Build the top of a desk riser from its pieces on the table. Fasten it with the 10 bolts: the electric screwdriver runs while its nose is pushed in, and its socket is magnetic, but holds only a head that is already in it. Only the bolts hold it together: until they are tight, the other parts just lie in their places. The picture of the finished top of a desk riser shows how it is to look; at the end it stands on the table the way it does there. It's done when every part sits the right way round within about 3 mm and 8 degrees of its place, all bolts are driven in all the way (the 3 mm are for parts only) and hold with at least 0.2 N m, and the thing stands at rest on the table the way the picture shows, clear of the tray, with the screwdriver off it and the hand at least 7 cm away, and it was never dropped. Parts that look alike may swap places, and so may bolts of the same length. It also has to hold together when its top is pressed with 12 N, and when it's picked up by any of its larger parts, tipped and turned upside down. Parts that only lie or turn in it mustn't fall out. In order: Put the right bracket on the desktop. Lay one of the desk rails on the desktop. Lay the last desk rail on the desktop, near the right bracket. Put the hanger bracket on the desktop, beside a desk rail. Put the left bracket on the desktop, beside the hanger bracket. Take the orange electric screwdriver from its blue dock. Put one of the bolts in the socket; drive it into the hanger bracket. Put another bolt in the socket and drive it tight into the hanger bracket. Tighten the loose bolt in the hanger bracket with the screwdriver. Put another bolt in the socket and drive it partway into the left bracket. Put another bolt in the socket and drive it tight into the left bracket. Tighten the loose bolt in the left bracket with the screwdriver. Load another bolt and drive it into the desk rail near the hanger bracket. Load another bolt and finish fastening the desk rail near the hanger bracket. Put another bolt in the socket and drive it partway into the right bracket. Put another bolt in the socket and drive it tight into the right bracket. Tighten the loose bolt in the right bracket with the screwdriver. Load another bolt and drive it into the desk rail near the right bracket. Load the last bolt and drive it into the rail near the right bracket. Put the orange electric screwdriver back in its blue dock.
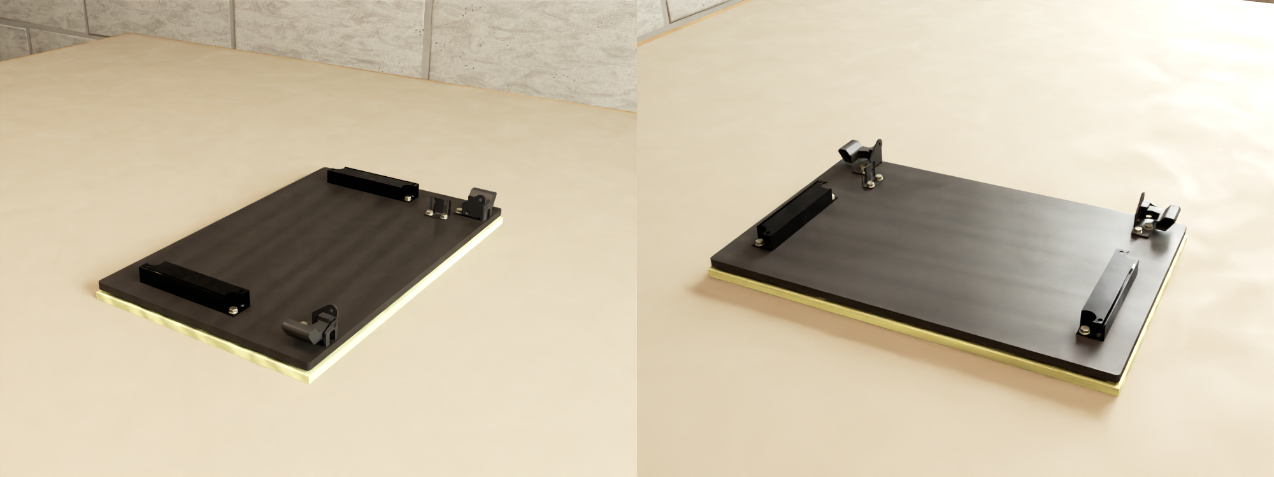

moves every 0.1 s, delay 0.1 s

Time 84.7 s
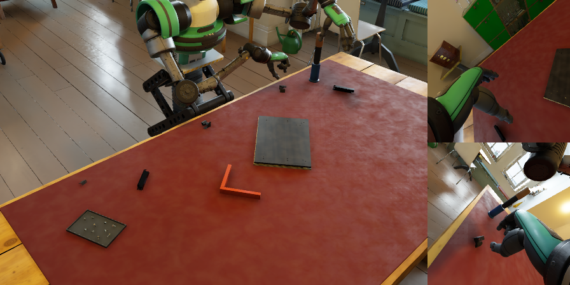C535 R577714690538592507570466563020t515522624i515571626m507543574r490540566l479539559e476705627 L615659640500600500434500575096t515512623i521394624m504394625r487393622l472396602e599663725

R503500497510513511500
R503502497510513511500
R503504497510513510500
R503505498510513510500
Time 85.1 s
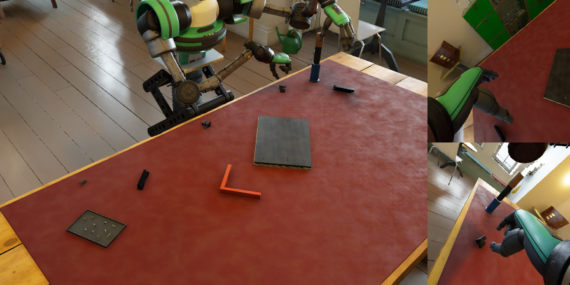C535 R578715689525596515585470543020t515522624i515571626m507543574r490540566l479539559e477707632 L615659640500600500434500575096t515512623i521394624m504394625r487393622l472396602e599663725

R503505497509513510500
R503507497509513511500e503501508
R503507497510513511500e504496500
R503508497510513511500e504495495
